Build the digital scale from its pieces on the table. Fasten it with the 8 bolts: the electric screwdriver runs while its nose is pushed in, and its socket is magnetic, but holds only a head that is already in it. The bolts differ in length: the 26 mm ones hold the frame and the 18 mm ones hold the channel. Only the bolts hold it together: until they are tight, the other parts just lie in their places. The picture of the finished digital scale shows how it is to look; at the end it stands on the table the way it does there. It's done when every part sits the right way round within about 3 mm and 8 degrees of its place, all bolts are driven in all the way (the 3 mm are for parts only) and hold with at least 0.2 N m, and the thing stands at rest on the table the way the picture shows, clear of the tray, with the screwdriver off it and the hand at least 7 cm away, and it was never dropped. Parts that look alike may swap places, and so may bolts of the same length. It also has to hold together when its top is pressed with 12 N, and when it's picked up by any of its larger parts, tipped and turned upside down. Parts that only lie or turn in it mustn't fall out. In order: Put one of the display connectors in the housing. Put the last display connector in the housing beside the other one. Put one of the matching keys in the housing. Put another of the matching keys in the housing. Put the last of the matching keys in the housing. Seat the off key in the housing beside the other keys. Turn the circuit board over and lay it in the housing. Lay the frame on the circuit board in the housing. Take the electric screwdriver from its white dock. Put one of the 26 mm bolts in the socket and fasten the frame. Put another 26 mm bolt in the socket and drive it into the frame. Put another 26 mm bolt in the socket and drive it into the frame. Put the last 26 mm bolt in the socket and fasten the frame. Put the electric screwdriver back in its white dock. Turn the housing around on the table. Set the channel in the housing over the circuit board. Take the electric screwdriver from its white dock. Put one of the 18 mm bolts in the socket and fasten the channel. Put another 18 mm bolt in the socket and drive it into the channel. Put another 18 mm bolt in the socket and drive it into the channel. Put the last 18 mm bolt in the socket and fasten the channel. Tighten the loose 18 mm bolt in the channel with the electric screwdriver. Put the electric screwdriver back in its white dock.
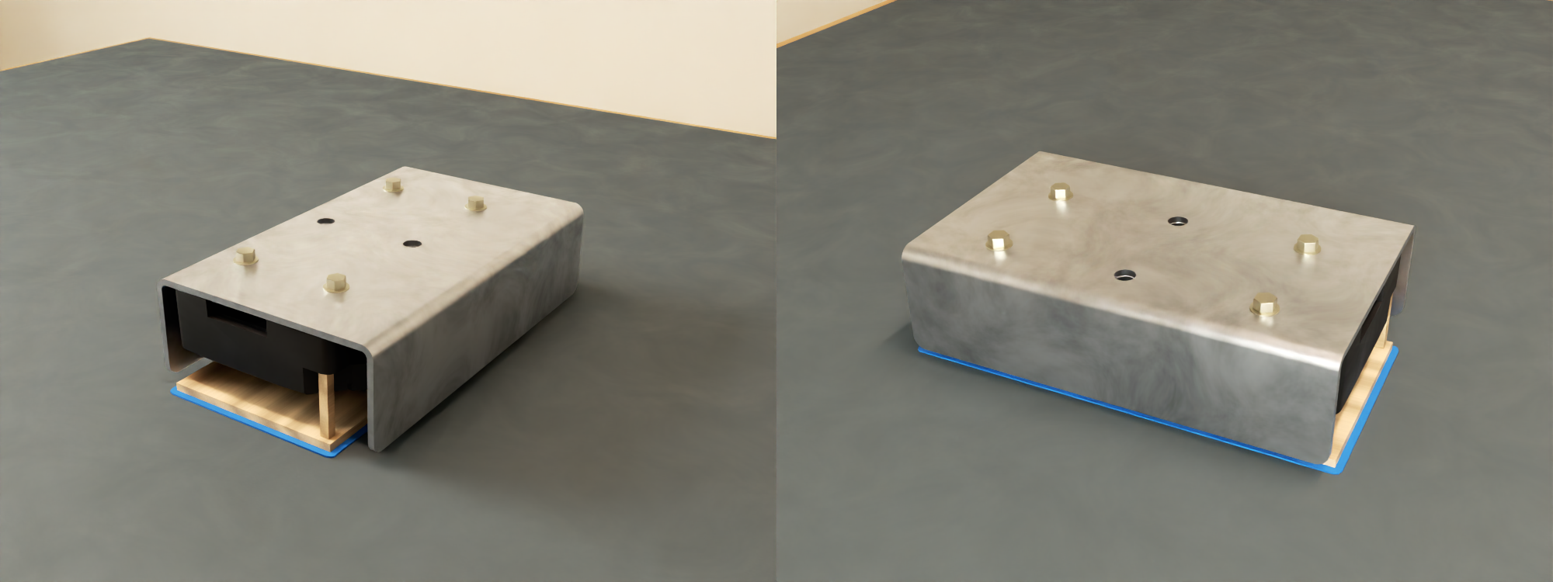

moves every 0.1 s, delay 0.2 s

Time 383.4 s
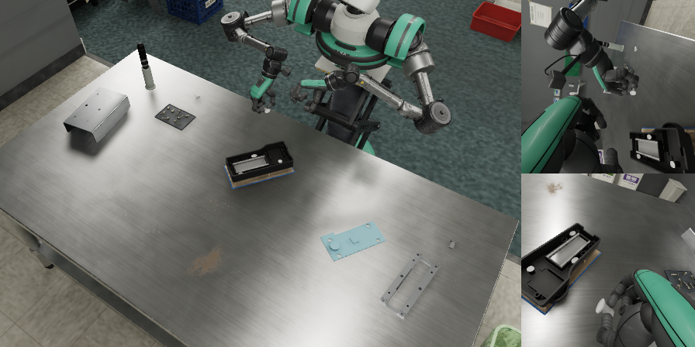C551 R510799574526595486418515445002t518535606i518559607m506544567r490541559l478541554e475768666 L538774554448575459574515434018t517476606i517430607m506457574r490460566l479461559e655773538

R522482479493474497500 L518487500492518503500
R521482478494474497500e499498487 L516489499493518503500
R521482479494475497500 L515491497493519503500
R521483481493475497500 L514493495494520502500
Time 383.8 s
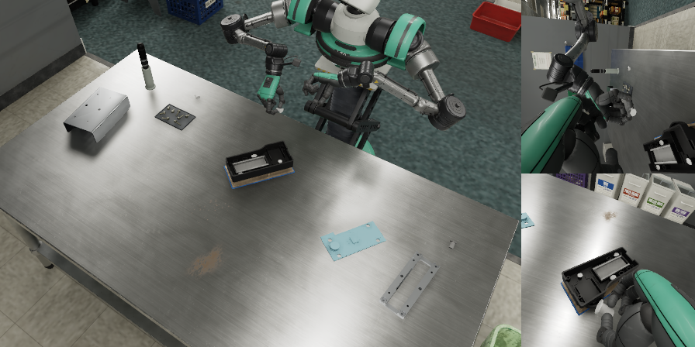C551 R521791565534593489446510416002t518535606i518559607m506544567r490541559l478541554e475768661 L546767555434566465553508415018t517476606i517430607m506457574r490460566l479461559e664769540

R521484482493474497500 L512494494495520501500
R520484482493474497500 L506497494495518501500
R519484482494475497500 L494505494496515501500
R517485483494477497500 L486510494498511500500
